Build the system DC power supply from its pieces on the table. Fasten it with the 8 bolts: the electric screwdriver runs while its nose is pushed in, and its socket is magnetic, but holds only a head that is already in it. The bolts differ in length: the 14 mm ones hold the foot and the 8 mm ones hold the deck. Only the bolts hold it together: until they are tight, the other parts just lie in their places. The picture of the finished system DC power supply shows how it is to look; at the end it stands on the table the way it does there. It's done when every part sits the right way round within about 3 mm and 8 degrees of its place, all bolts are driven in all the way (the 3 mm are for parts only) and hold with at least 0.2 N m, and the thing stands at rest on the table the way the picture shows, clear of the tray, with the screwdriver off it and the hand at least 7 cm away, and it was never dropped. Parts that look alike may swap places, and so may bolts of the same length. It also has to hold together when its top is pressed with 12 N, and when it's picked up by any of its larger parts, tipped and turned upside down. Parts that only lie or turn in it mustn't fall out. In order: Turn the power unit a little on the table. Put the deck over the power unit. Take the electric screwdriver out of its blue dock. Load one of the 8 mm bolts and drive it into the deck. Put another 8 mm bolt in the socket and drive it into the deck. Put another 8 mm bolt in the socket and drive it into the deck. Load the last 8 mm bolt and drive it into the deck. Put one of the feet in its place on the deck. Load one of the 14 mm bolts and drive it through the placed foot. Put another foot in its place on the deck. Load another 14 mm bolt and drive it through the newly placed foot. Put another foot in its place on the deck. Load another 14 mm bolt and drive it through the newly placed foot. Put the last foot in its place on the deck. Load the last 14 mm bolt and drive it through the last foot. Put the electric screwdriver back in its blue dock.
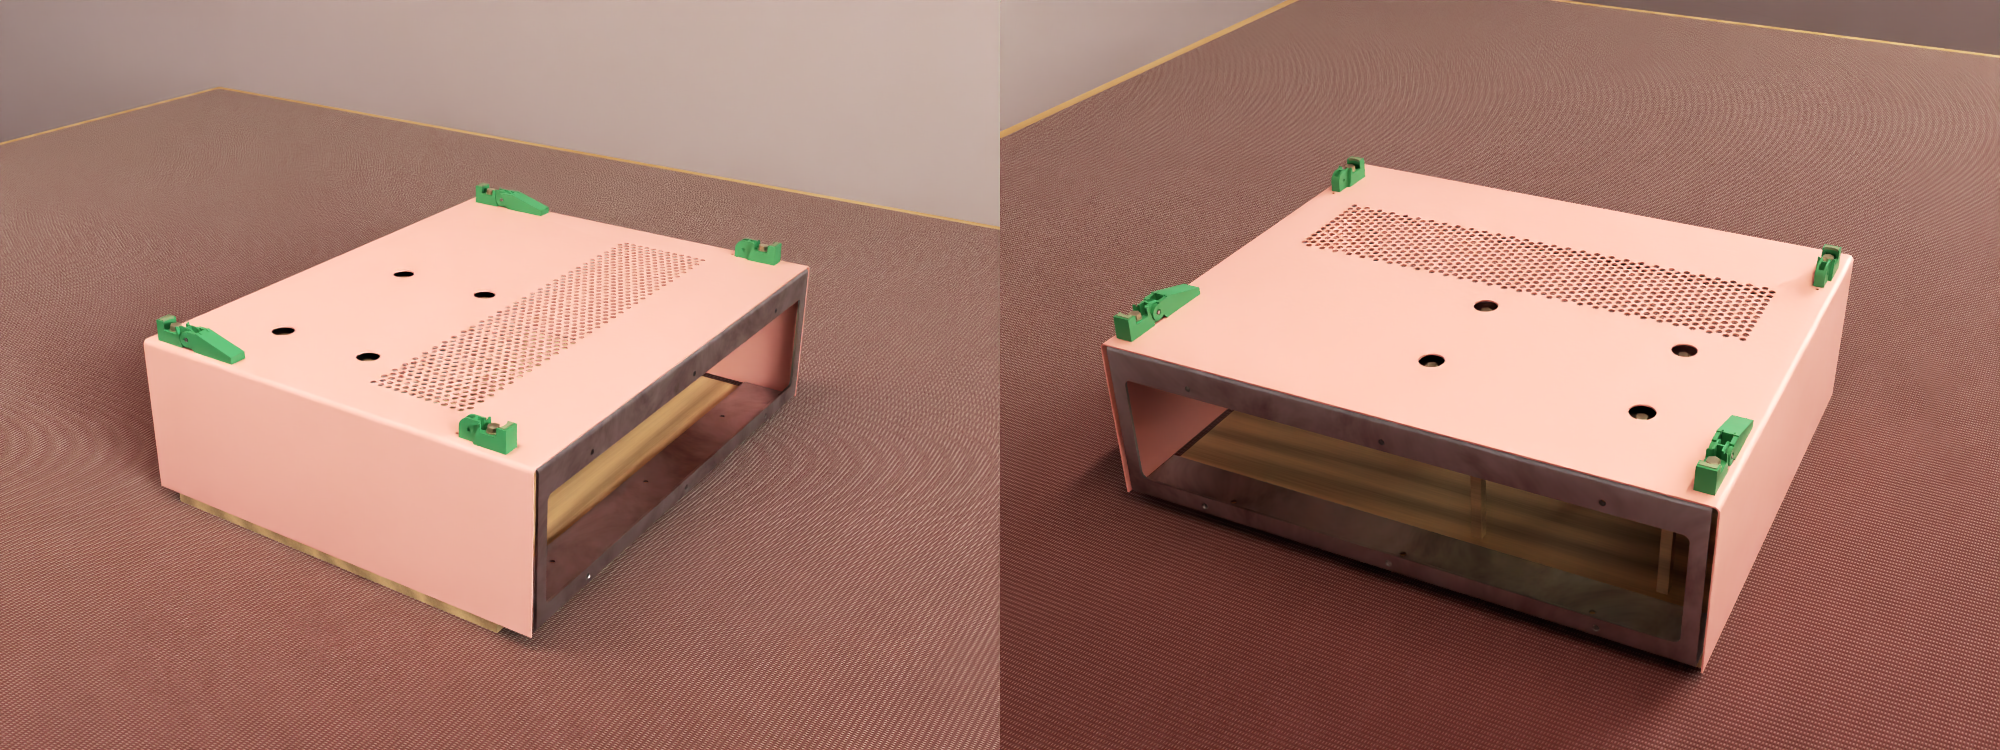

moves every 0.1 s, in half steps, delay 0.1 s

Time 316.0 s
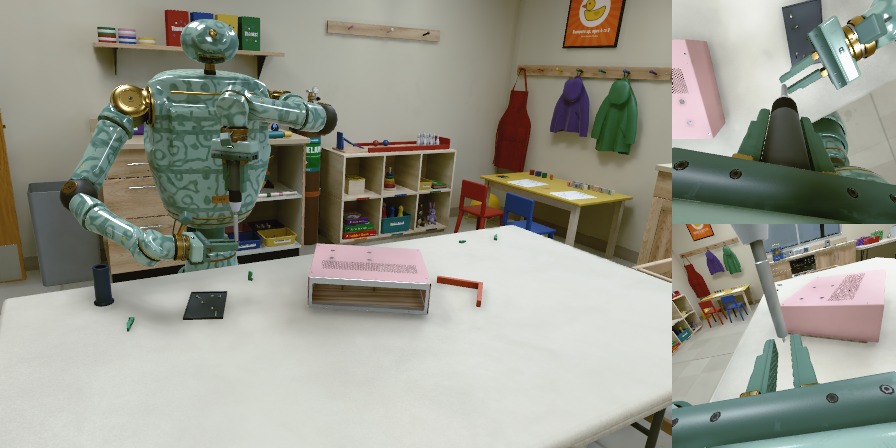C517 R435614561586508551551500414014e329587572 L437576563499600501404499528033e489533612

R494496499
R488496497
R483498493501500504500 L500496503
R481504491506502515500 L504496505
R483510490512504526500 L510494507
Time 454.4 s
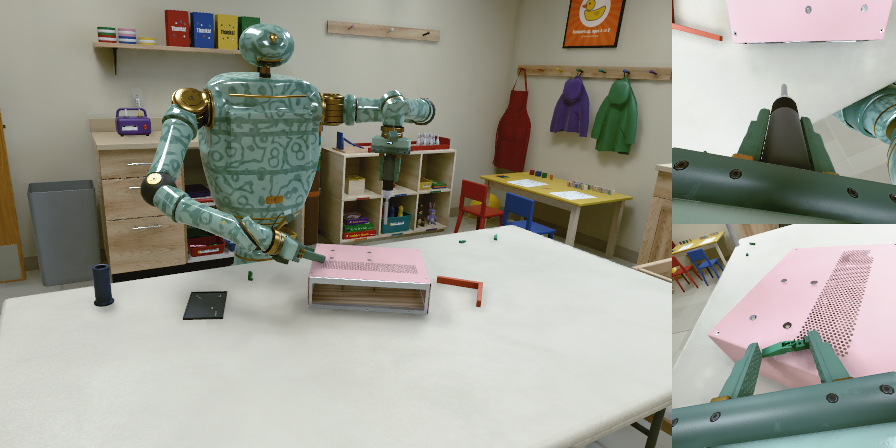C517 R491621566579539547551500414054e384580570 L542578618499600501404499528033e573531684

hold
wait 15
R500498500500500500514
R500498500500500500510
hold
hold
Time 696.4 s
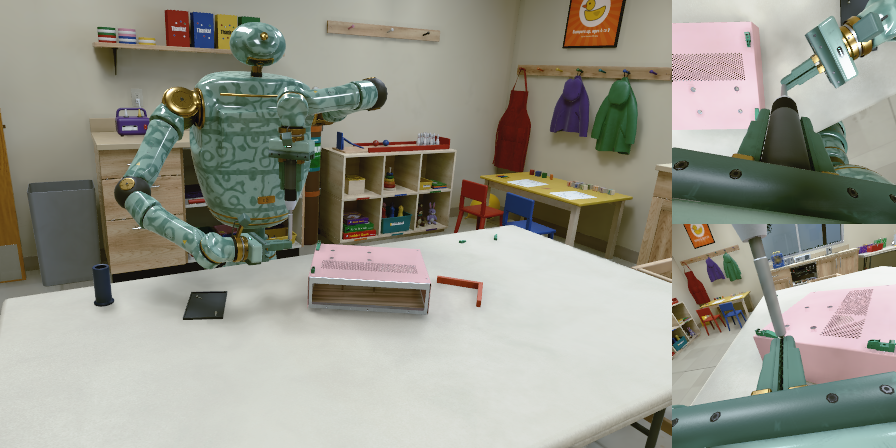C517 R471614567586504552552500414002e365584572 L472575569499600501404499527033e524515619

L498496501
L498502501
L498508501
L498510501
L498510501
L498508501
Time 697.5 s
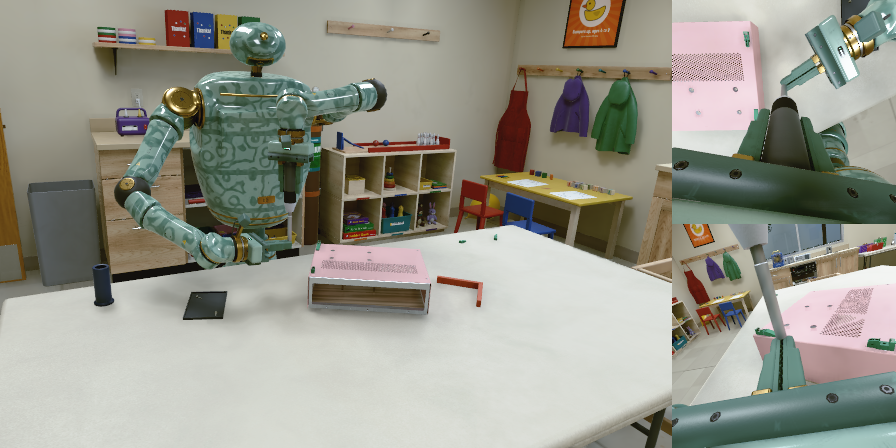C517 R471614567586504552552499414002e365584572 L472577569499600501404499527033e524516618

hold
L500498503
hold
hold
hold
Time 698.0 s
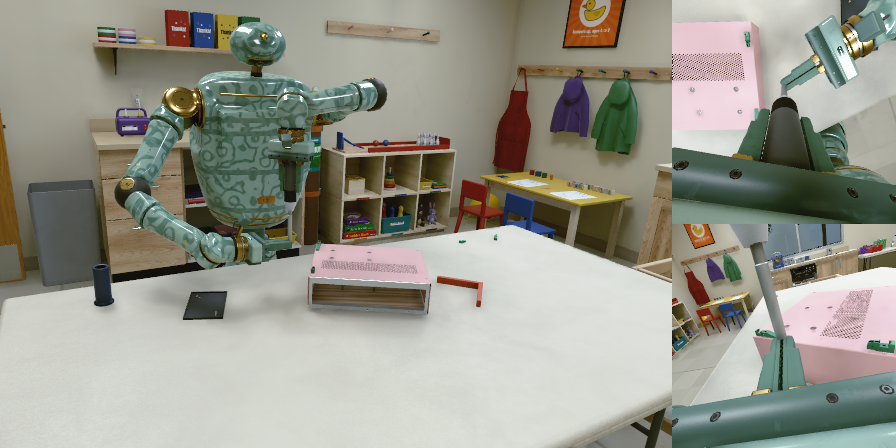C517 R471614567586504552552499414002e365584572 L472576569499600501404499527033e524516618

hold
hold
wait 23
R498500501500500500514
R498500501500500500513
hold
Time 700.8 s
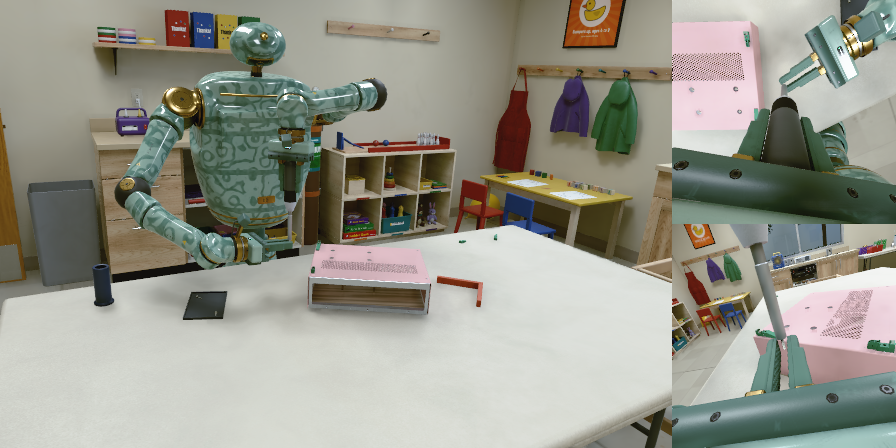C517 R471614567586504552552499414015e365584572 L472577569499600501404499527033e524516618

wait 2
R497498500
R493496497
R485494493500500503500
R476492488499500506500e479480488 L500496500
R463490483499500516500 L502494496
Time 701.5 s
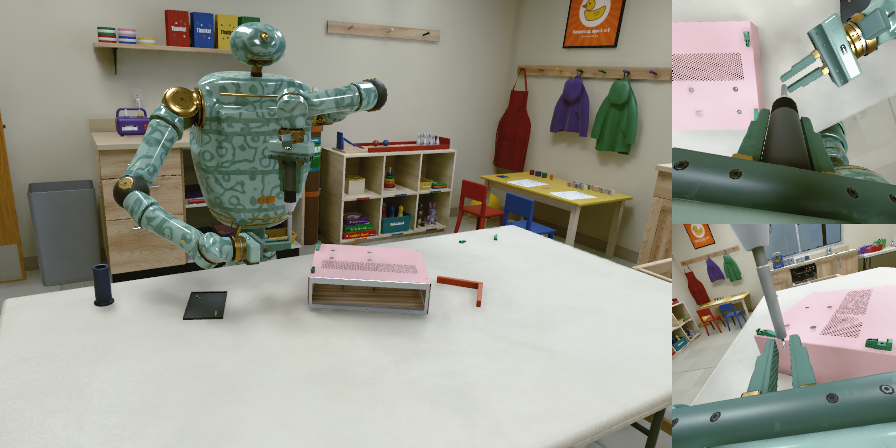C517 R469613565586505551552500414015e363582571 L472577569499600501404499527033e524516618

R450488479497502527500 L506492491
R436486477495504541500 L515494479
R428486476495506551500 L524496465
R421486473494508556500 L537500449
R418486473494510559500 L544504438
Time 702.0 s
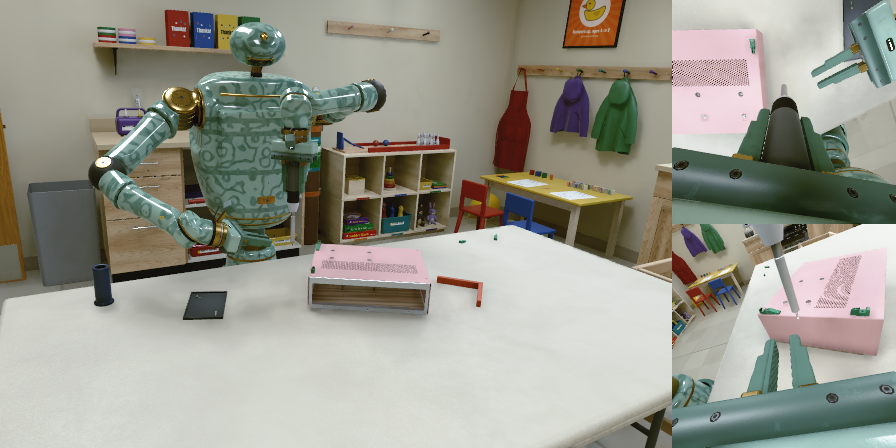C517 R454610559581535547546514412015e347564566 L476576562499600501404498527033e523518617

R417484474492514560500 L548510433
R416484472489516560500 L545512435
R418484473488516558500 L536512447
R418482473488518558500 L527512458
R416480470487520557500 L517508475
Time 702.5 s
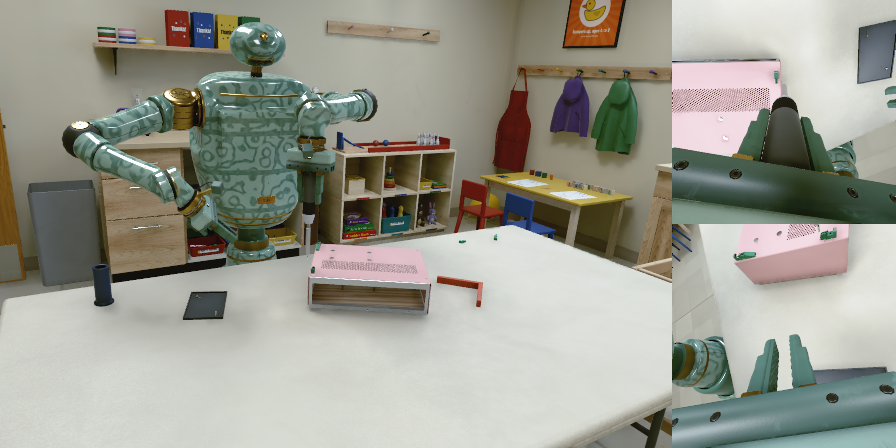C517 R432606552557575533522524405015e337545566 L487579546499600502404498527033e515525613

R412476467484522556500 L507506490
R412474470480524554500
R414472474479524552500
R424476474480522547500
R437480474482518540500
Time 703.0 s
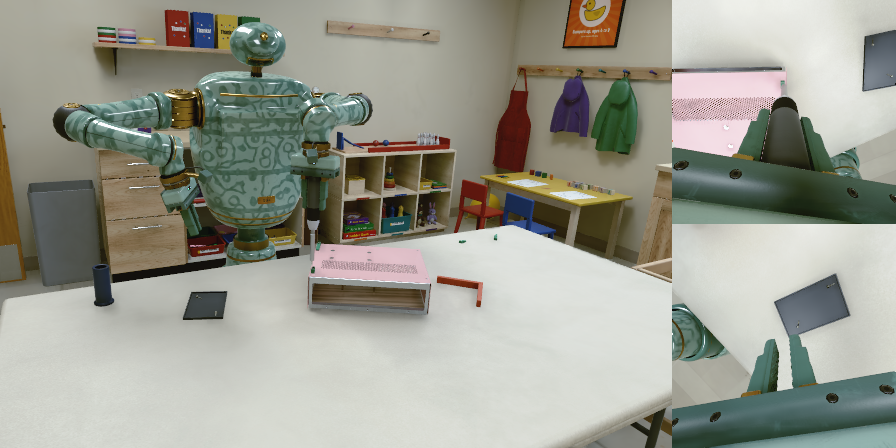C517 R409599544520597510491512401015e333536568 L488581544499600501404499527033e514526612

R454484481487514529500
R473488490491508519500
R488494497497504510500
hold
hold
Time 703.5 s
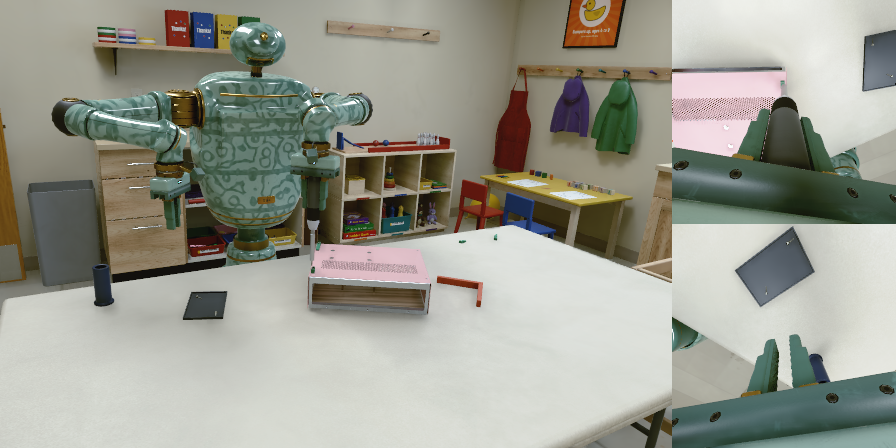C517 R401596541502600501480501402015e333535567 L488581544499600501404499527033e514526612

hold
hold
hold
hold
hold
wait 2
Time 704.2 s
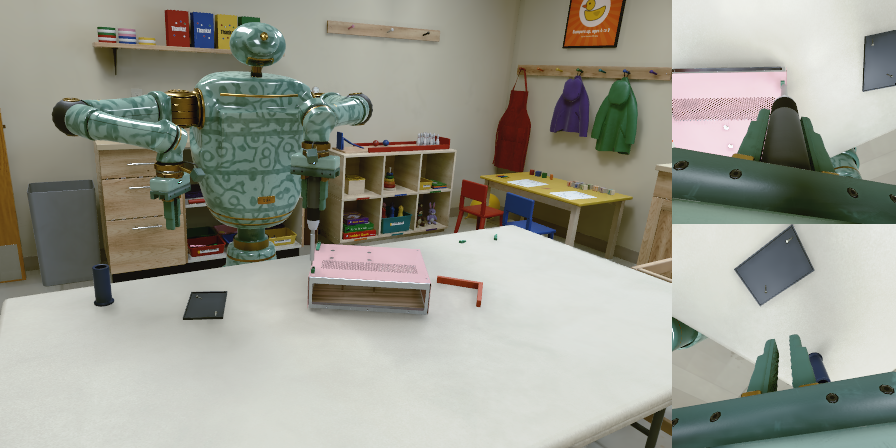C517 R401596541502600501480501402015e333535567 L488581544499600501404499527033e514526612

hold
hold
hold
hold
hold
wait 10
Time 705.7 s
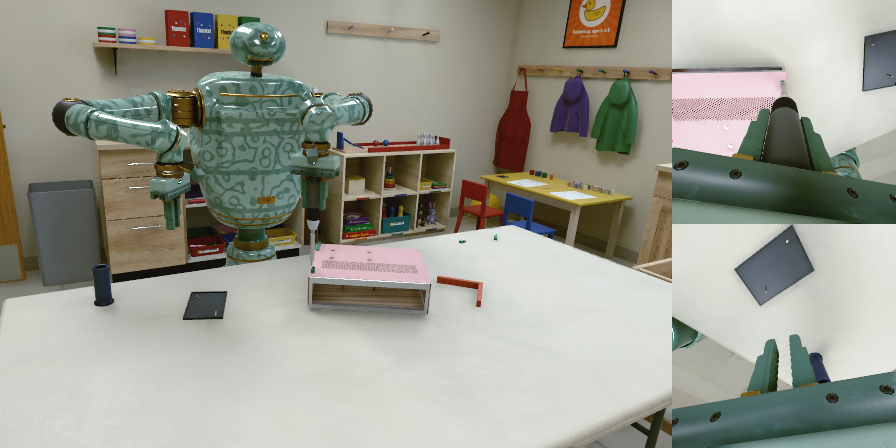C517 R401596541502600501480501402015e333535567 L488581544499600501404499527033e514526612

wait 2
L501498502
L502500503
L502502506
L503504508
L503508508
L501508504
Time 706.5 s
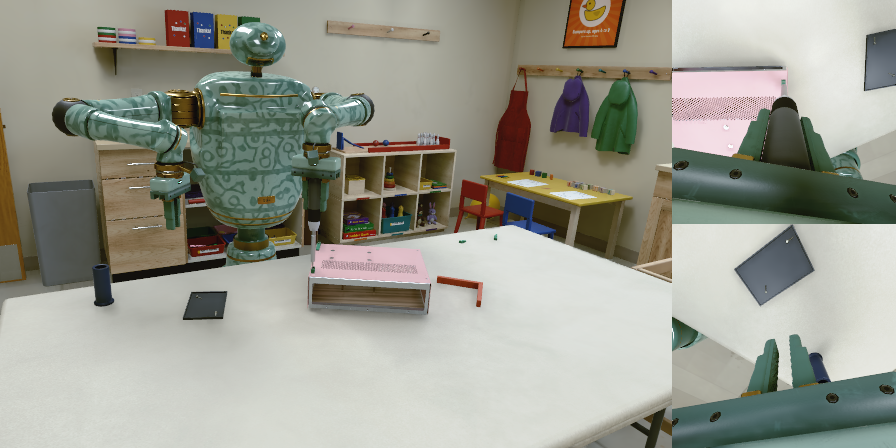C517 R401596541502600501480501402015e333535567 L489583545499600501404499527033e516526613

L498506501
L500504500
L501504502
L501502502
hold
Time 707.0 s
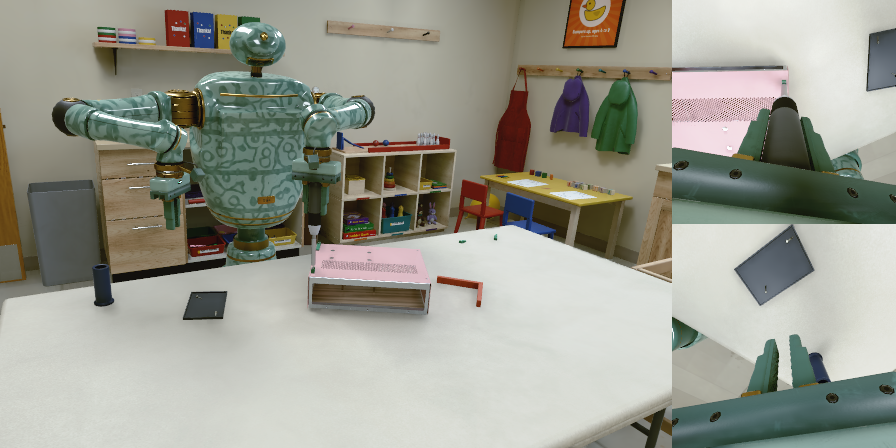C517 R401596541502600501480501402015e333535567 L489585545499600501404499527033e516528613

L498498501
hold
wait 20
L498500501
L498502501
L498504501
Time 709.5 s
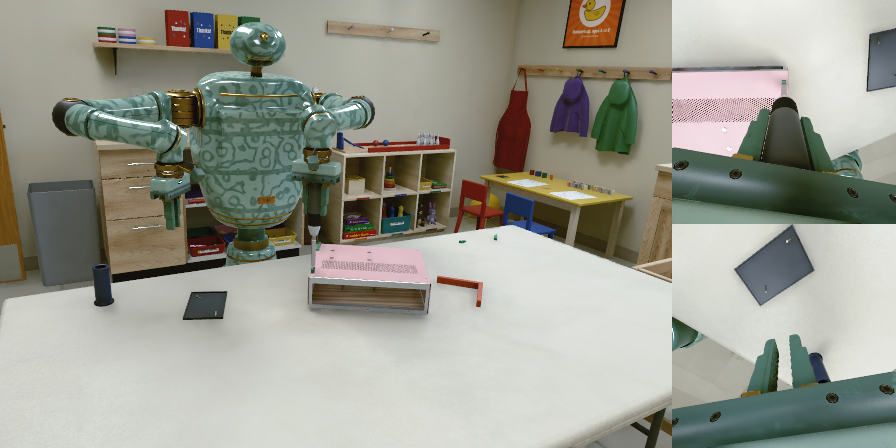C517 R401596541502600501480501402015e333535567 L489585545499600501404499527033e516528613

L500504503
L500502503
L501502502
L501502502
hold
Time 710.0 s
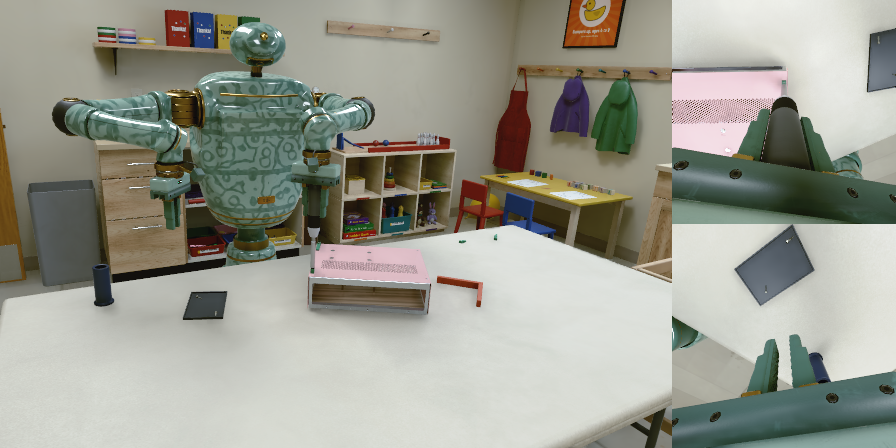C517 R401596541502600501480501402015e333535567 L489586545499600501404498527033e516528613

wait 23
L503500500
L503500498
L503500498
L502500499
hold
L500500503
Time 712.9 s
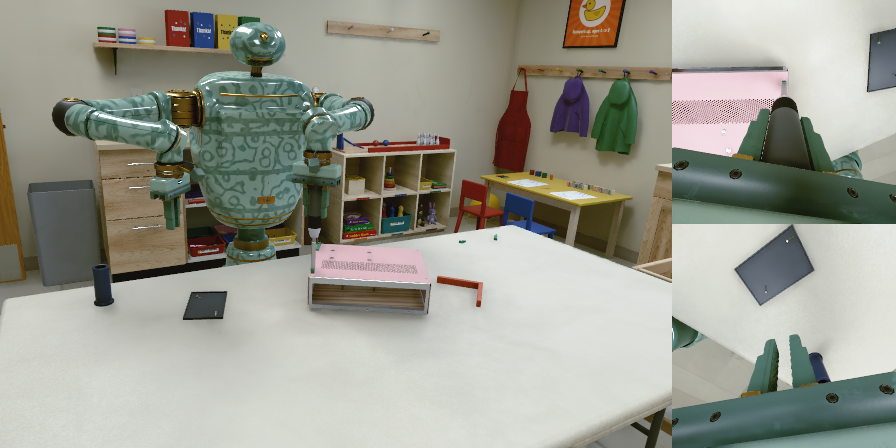C517 R401596541502600501480501402015e333535567 L489586545498600501404498527033e516529613

hold
hold
hold
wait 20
L500502500
L500504500
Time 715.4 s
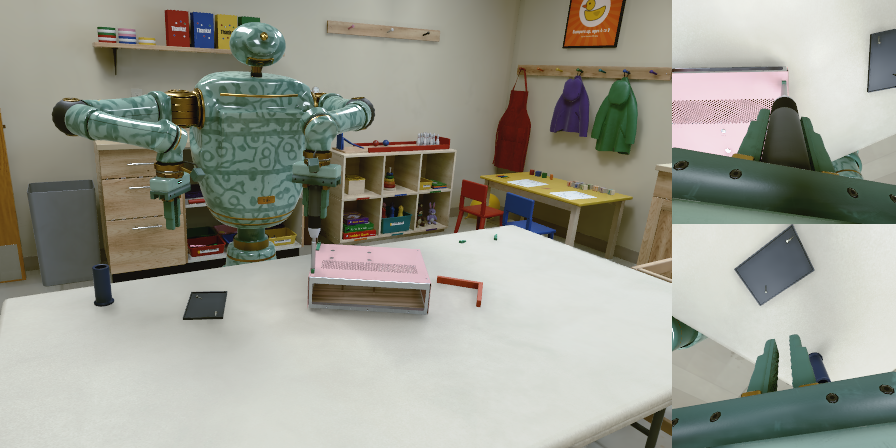C517 R401596541502600501480501402015e333535567 L489586545498600501404498527033e516529613

hold
L501504502
L501506502
hold
hold
L500504500
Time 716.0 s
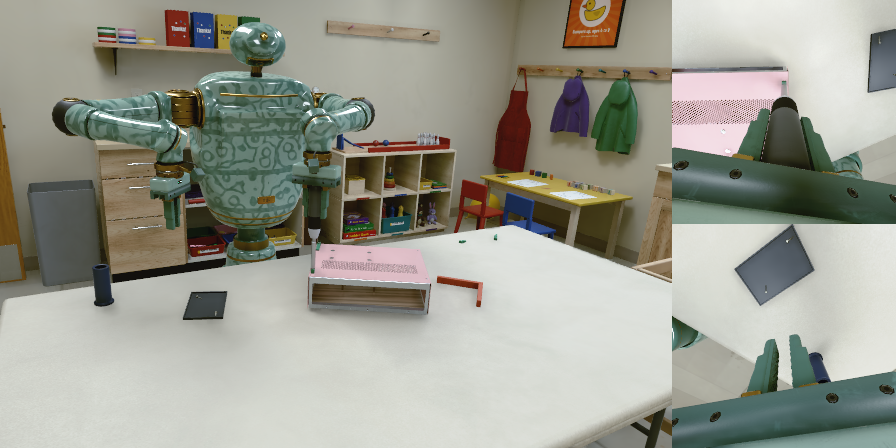C517 R401596541502600501480501402015e333535567 L489587545498600501404498527033e516529613

L500506500
hold
hold
hold
hold
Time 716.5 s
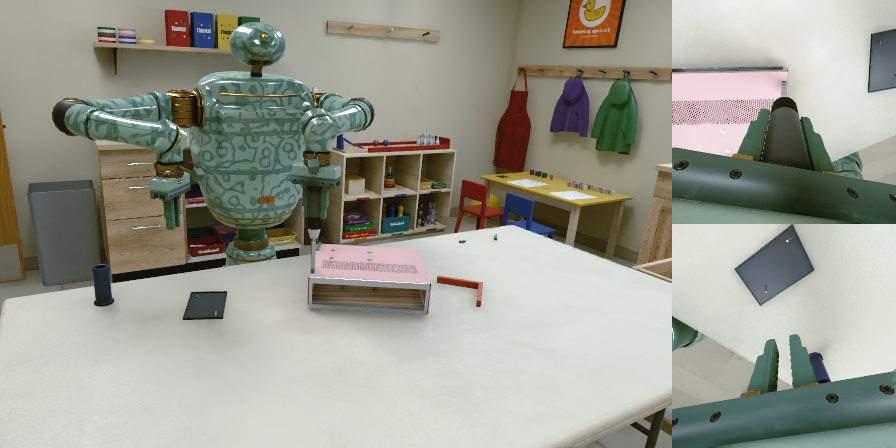C517 R401596541502600501480501402015e333535567 L489587545499600501404498527033e516529613

L501506502
hold
hold
hold
hold
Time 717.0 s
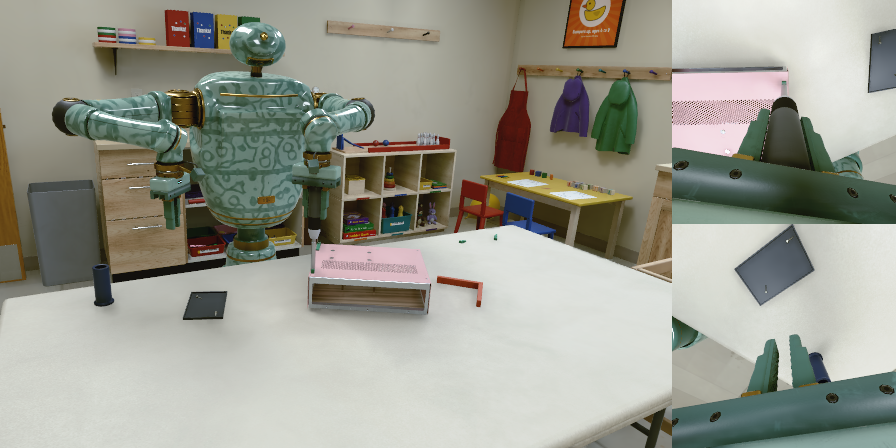C517 R401596541502600501480501402015e333535567 L489587545498600501404498527033e516529613

hold
hold
hold
L500506500e499540498
hold
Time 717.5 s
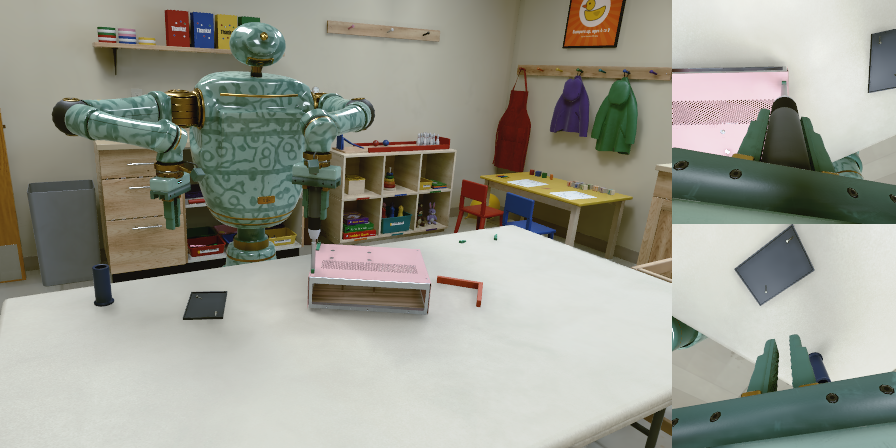C517 R401596541502600501480501402015e333535567 L489587545499600501404498528033e516532613

hold
hold
hold
hold
hold
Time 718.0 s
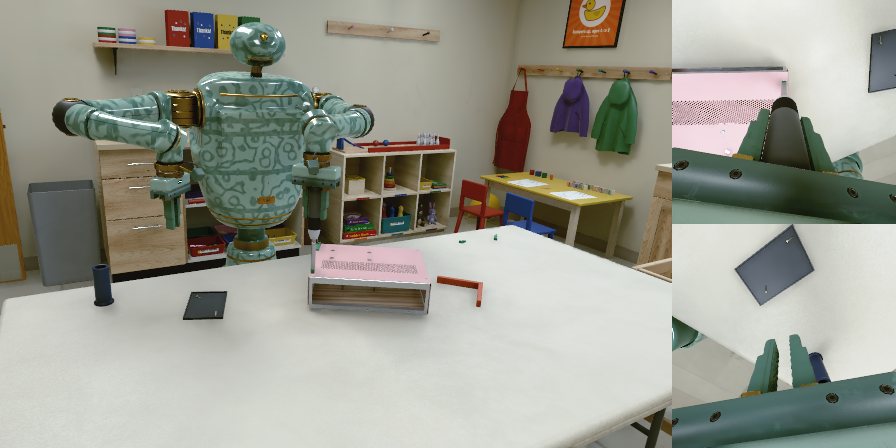C517 R401596541502600501480501402015e333535567 L489587545499600501404498527033e516534613

L501506502
hold
hold
hold
L500506500
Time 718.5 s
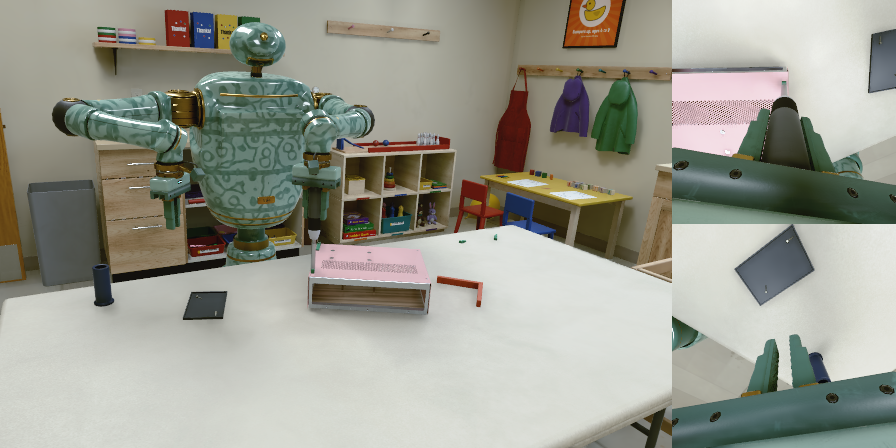C517 R401596541502600501480501402015e333535567 L489588545498600501404498527033e516534613

hold
hold
hold
hold
L501506502
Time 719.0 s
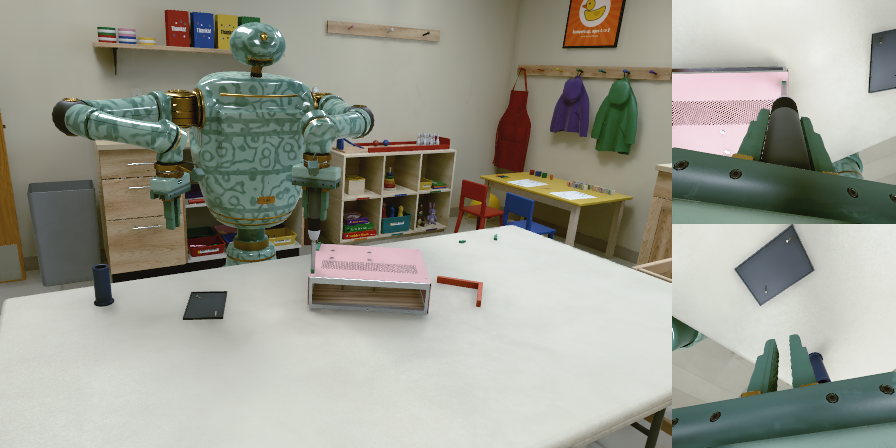C517 R401596541502600501480501402015e333535567 L489588545499600501404498527033e516534613

hold
hold
hold
L500506500
hold
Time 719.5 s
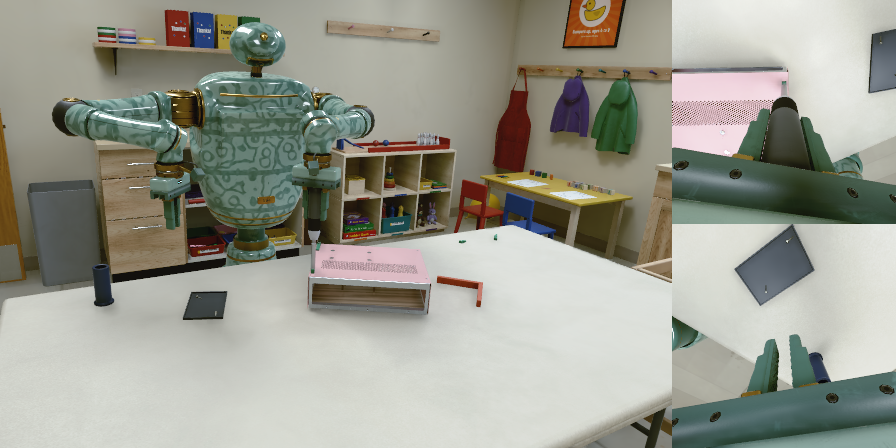C517 R401596541502600501480501402015e333535567 L489588545498600501404498527033e516534613

hold
hold
hold
hold
L501506502
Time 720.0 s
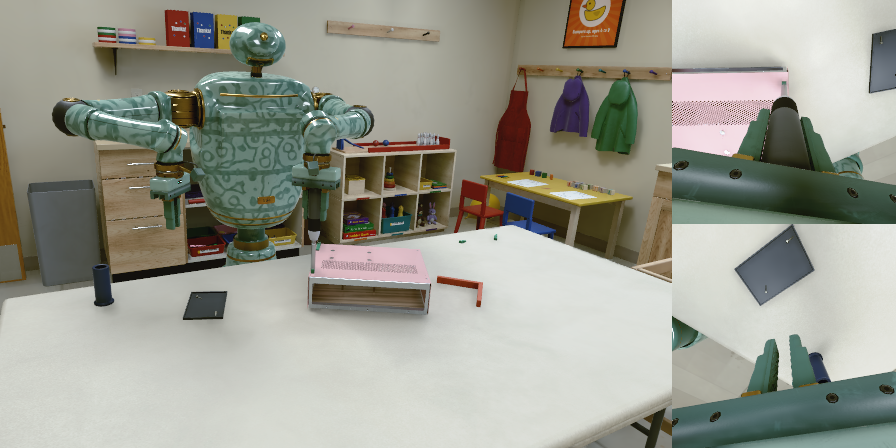C517 R401596541502600501480501402015e333535567 L489588545499600501404498527033e516534613

hold
hold
hold
L500506500
hold
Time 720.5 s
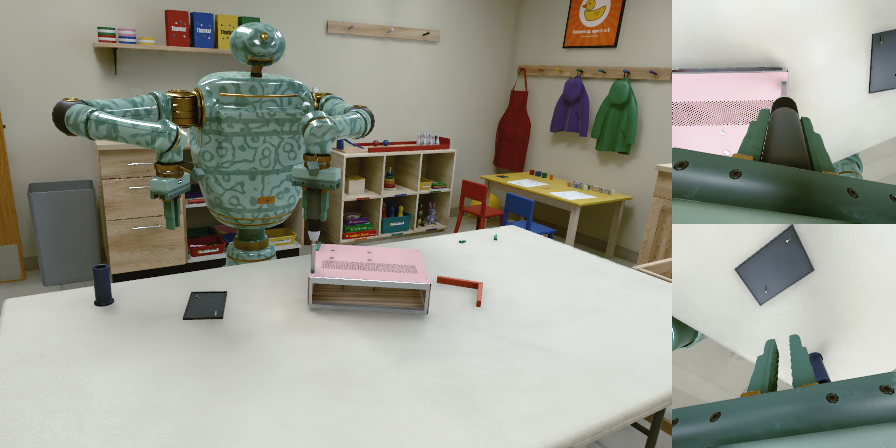C517 R401596541502600501480501402015e333535567 L489588545498600501404498526033e516535613

hold
hold
hold
hold
hold
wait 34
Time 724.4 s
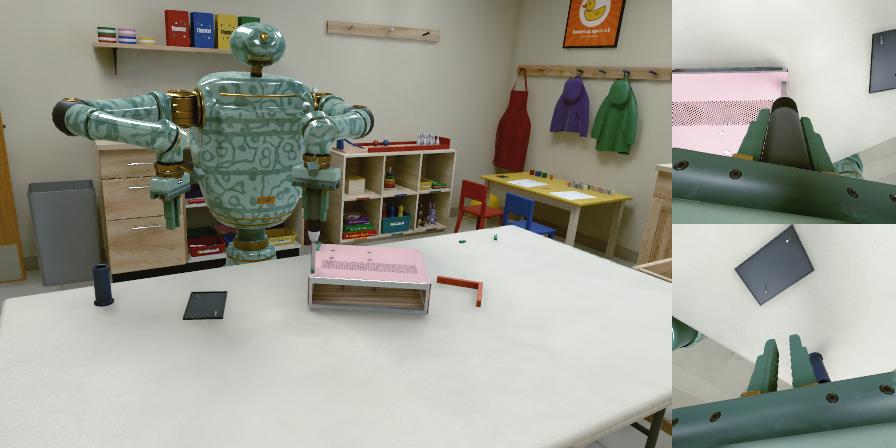C517 R401596541502600501480501402015e333535567 L489588545499600501404499527033e516535613

hold
hold
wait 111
R500496500
R500492500 L501500502
R504488502500496500500 L501494502
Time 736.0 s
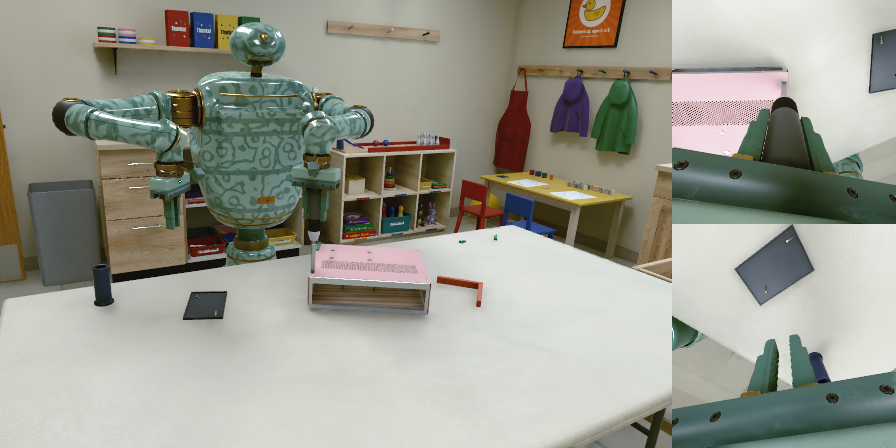C517 R401595541502600501480501402015e333534567 L489588545499600501404499527033e516534613

R511484502499490498500 L502486503
R525484507498478497500e511488492 L510480510
R538490515498464497500 L520472520
R554498523496450495500 L533474538
R567510528495438494500 L540484552
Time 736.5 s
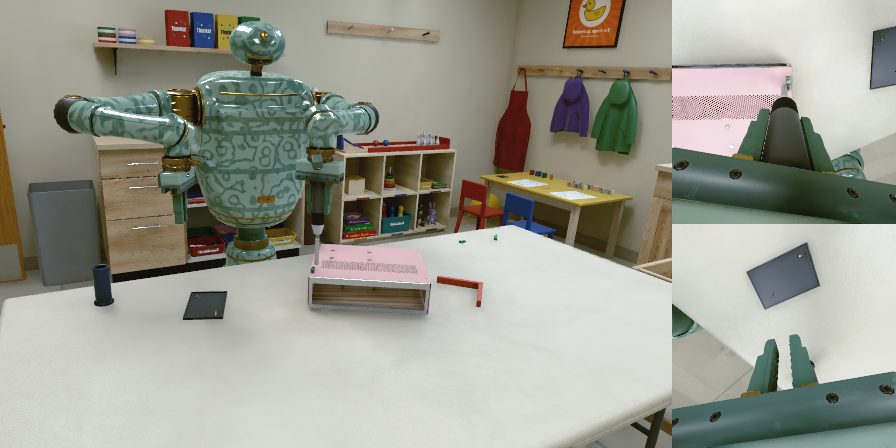C517 R409593544505600500506499400015e337533564 L493584549499600500404499527033e523531616

R573514529494432492504 L550488562
R574516530493430490500 L556490570
R574518530491432491508 L560490575
R574518530490432493500 L560490575
R575518532490432493509 L560492575
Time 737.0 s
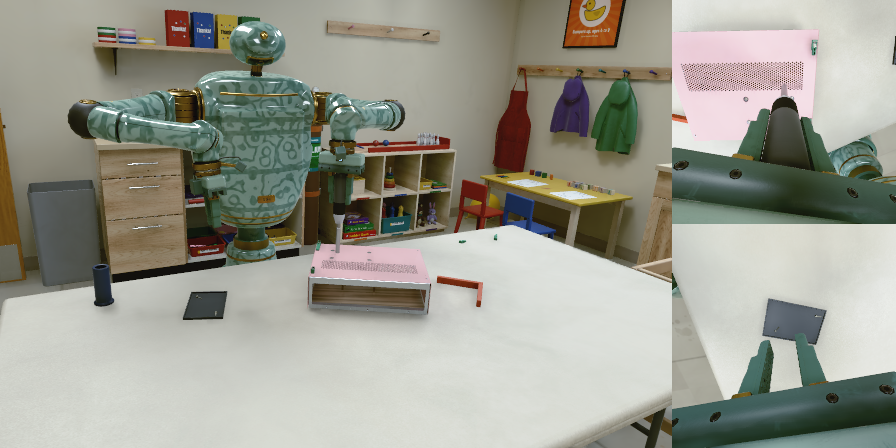C517 R429597551512599498564491424027e351535557 L508582567499600500404499527033e544530631

R576518536490430493500e561502475 L559494578
R575518539487430492509 L559494581
R573516539485432493500 L558494579502500499500
R573516539485434493508 L557492575
R571522537484434495500 L557492575
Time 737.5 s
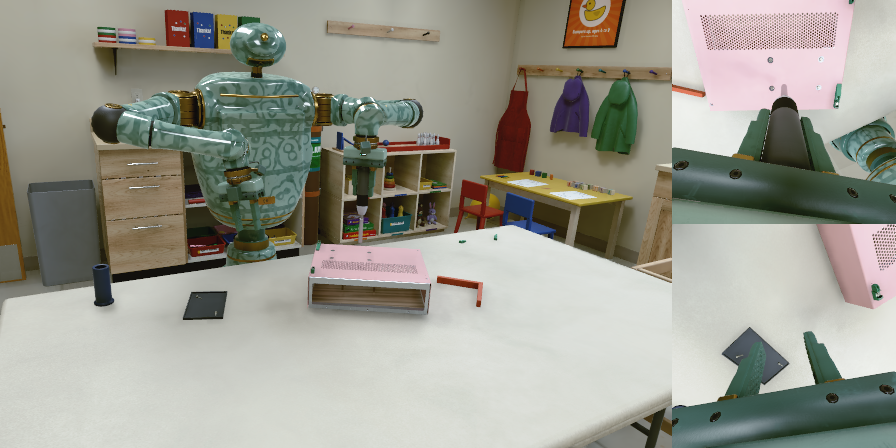C517 R450602562519598496596480478053e368536551 L524581587500600500404500527033e558530651

R571524537483432493509 L560490573
R573520539481432494500 L561488574
R573518539479434495505 L561488574
R570514538479434495500 L560492575
R567514535479434495500 L560492575
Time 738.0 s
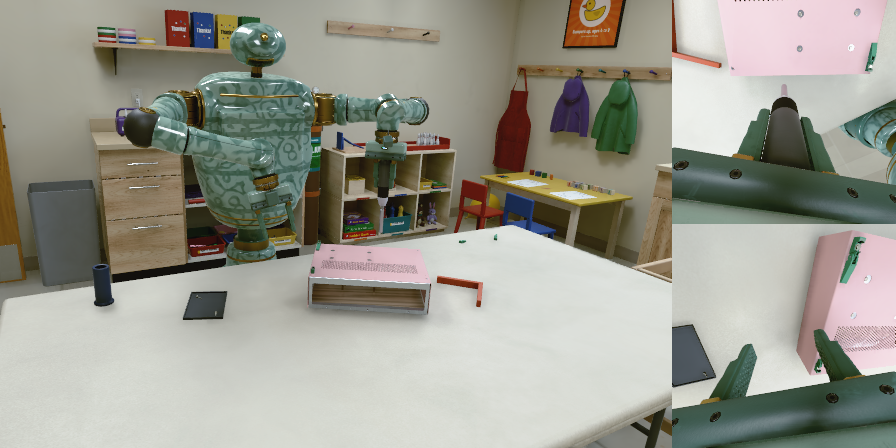C517 R469608573527596493588479542067e388537550 L540579606500600500404500527033e566530674

R567516535478434496500 L558488574
R569516534475436496500 L556488570
R569514534475436496500 L553494563
R568512532475440496500 L542498551
R561512530478446496500 L527498537
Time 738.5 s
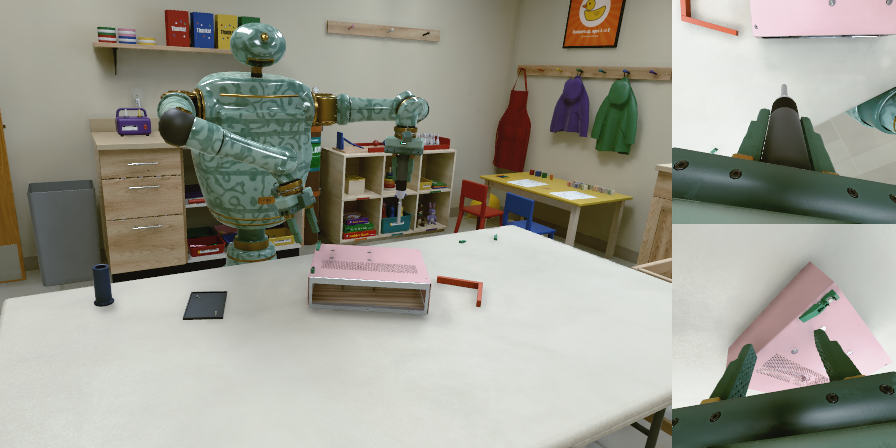C517 R487613582534593490548492587067e407536554 L554578623499600501404499527033e566531695

R546512523482458499500 L515496524
R531508515487472499500
R516504508493486497500
hold
R500500500500500500500
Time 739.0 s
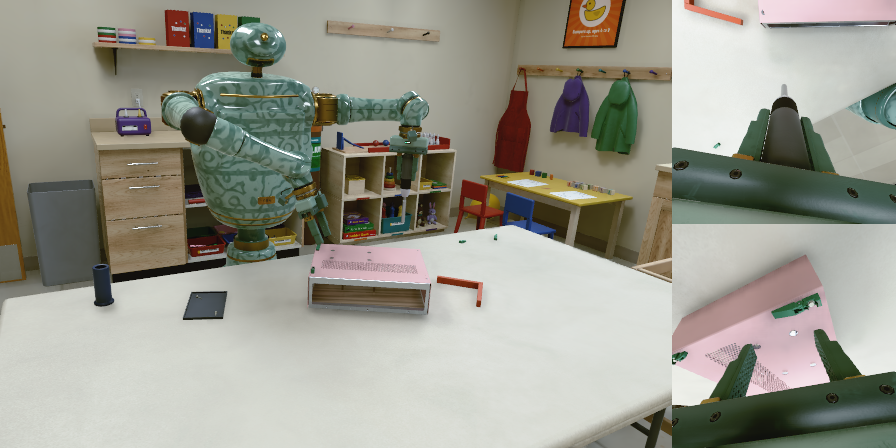C517 R494615586538592489526501597067e415536557 L556578626500600501404499527033e566531698

R500498500500500500500
hold
hold
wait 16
B500501500
B499504500
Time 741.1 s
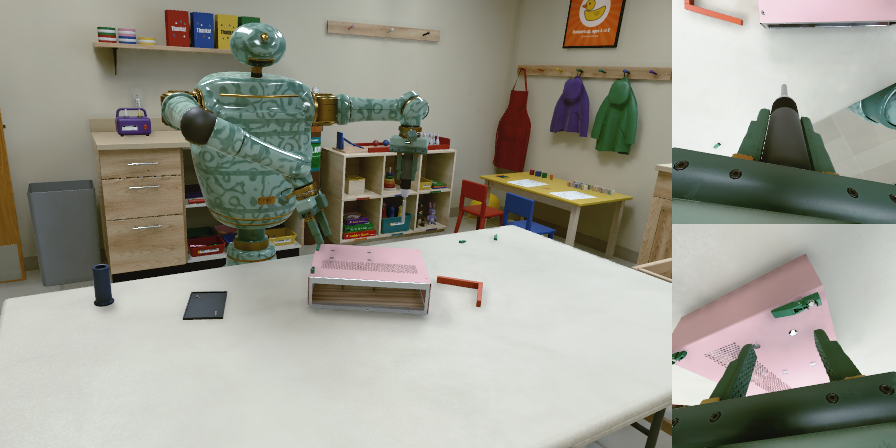C517 R494615586538592489526501597067e416536558 L556578626500600501404499527033e566531698

B499508500
B499511500
B498513500
B497516500
B497519500
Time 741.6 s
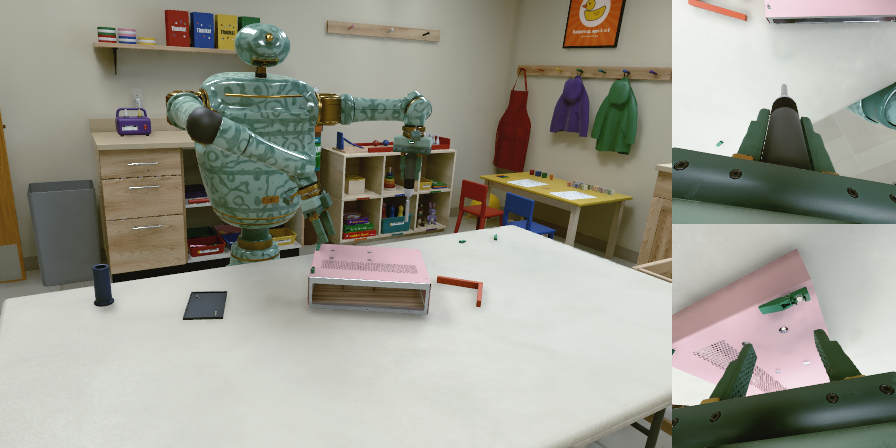C517 R499615589538592489526501597067e420536561 L561578629500600501404499527033e571531702

B497522500
R500500500 B497525500
B496528500
B495531500
B495533500
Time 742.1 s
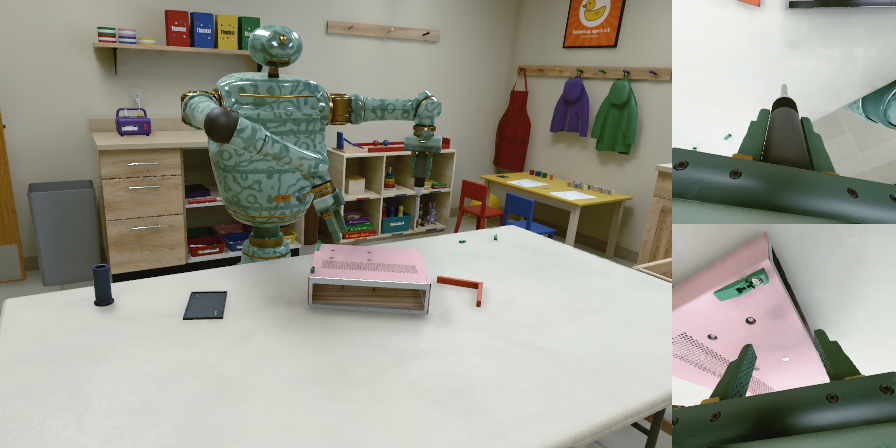C517 R509615596538592489526501597067e432536570 L571578637500600501404499527033e582531710

B495535500
B495538500
B494540500
B494542501
B494544501
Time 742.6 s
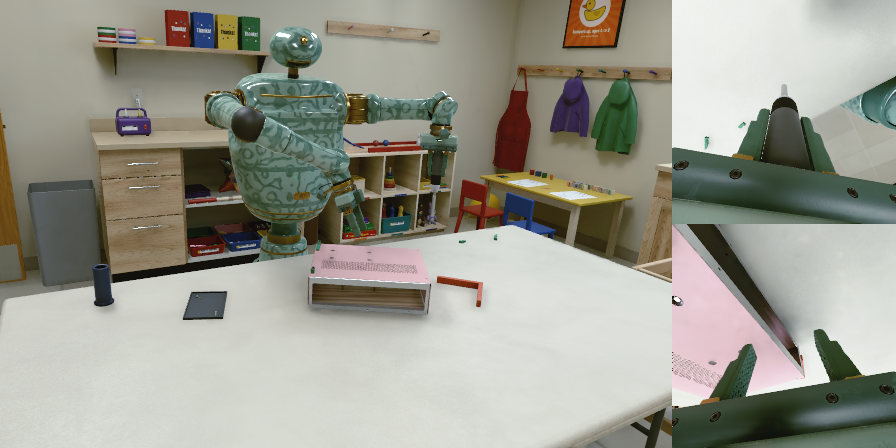C517 R525615608538592489526501597067e448536582 L587578649500600501404499527033e599531722

B494546500
B493547500
B493549500
B493550500
B492551500
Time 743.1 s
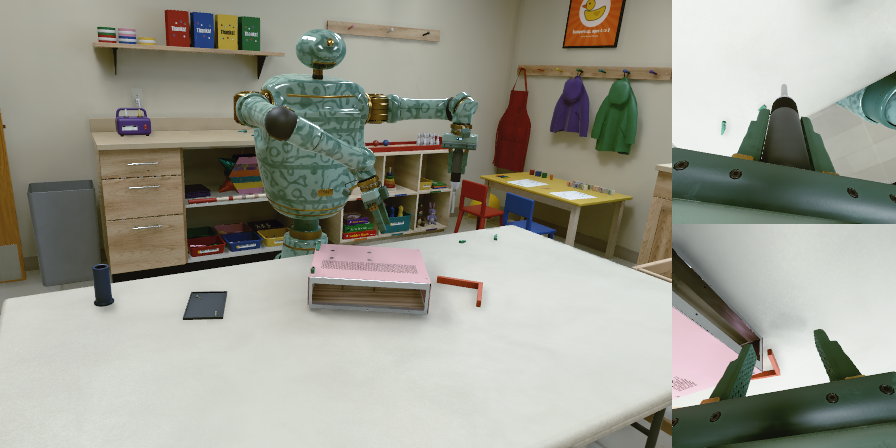C517 R546615624538592489526501597067e469536597 L607578664500600501404499527033e619531738

B492552500
B493553500
B493554500
B492554500
B492554500
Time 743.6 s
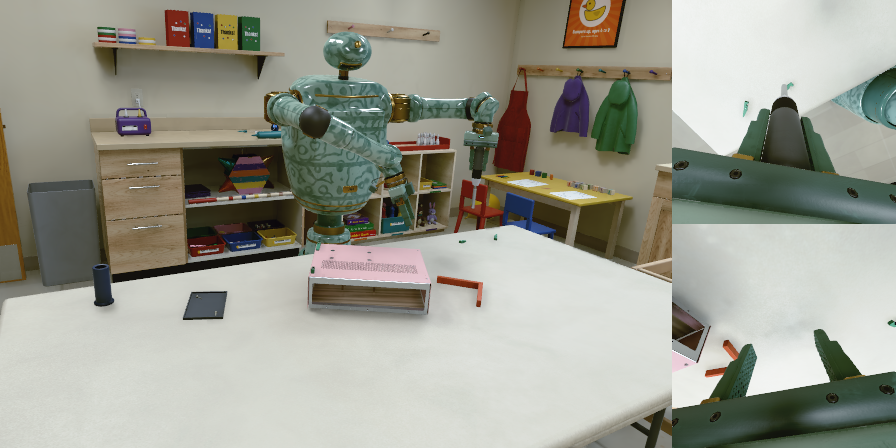C517 R568615640538592489526501597067e492536614 L630578681500600501404499527033e642531755

B492554501
B492554501
B492554500
B492554500
B493553500
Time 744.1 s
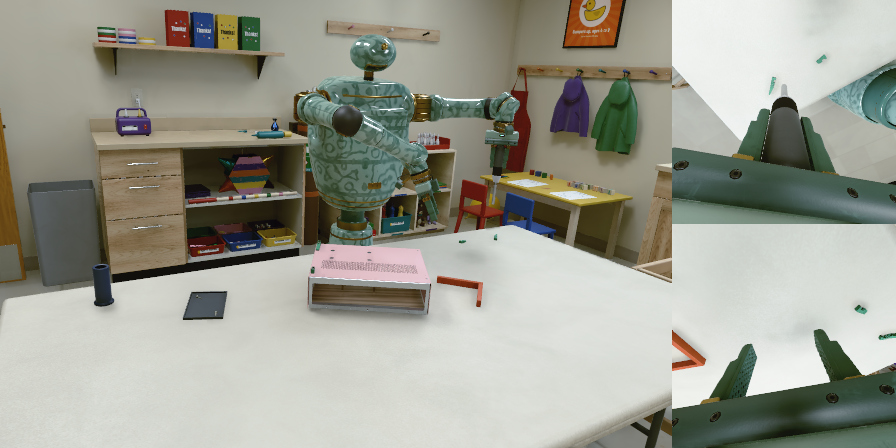C517 R592615658538592489526501597067e515536632 L654578699500600501404499527033e665531772

B493552500
B493551500
B493550500
B493549500
B493547500
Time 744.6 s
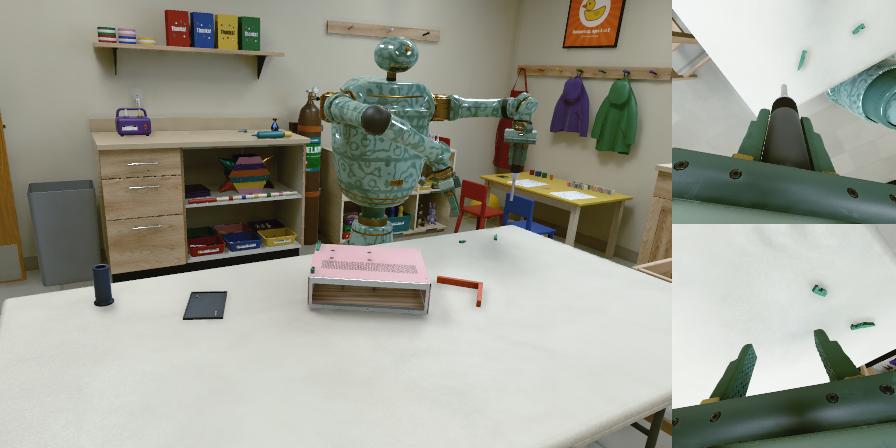C517 R614615675538592489526501597067e537536648 L676578715500600501404499527033e687531789

B493545500
B493544500
B494542500
B495540501
B495537501
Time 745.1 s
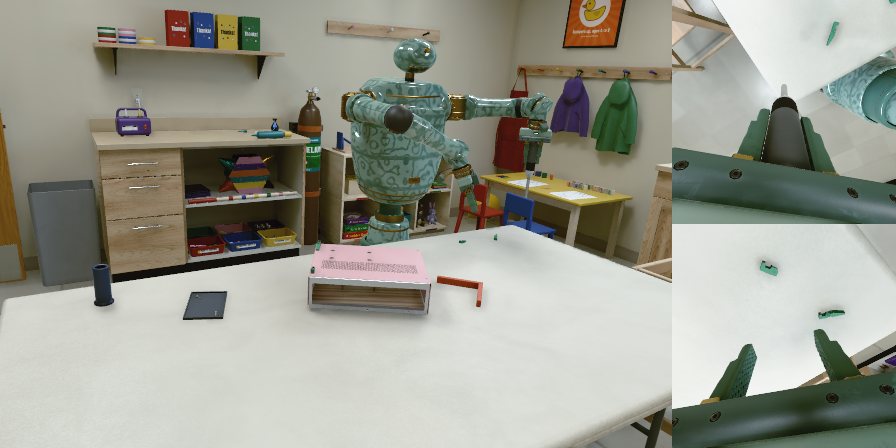C517 R633615689538592489526501597067e556536662 L695578730500600501404499527033e706531803

B495535500
B495533500
B495530500
B496527500
B497525500
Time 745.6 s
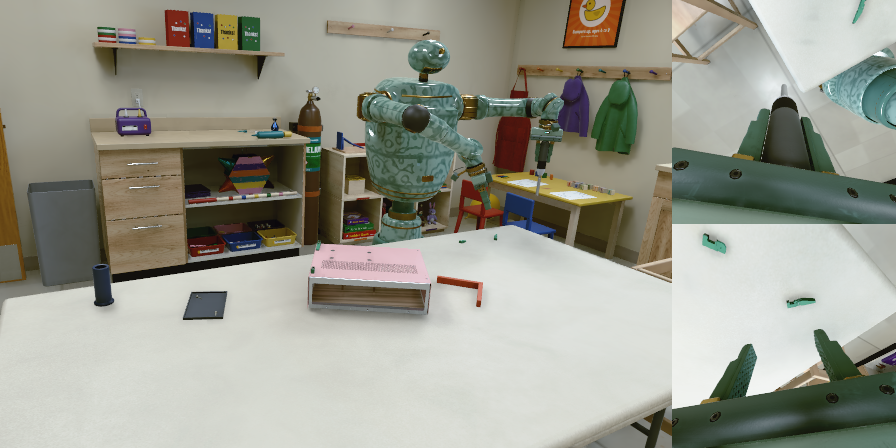C517 R647615700538592489526501597067e569536672 L709578740500600501404499527033e719531813

B497522500
B497519500
B498516500
B498513500
B498510500
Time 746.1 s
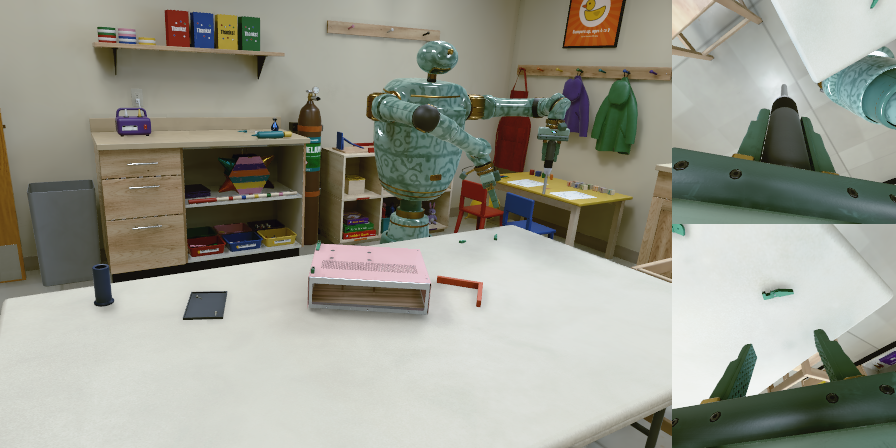C517 R656615706538592489526501597067e577536678 L717578747500600501404499527033e727531819

B499507500
B500504500
hold
hold
hold
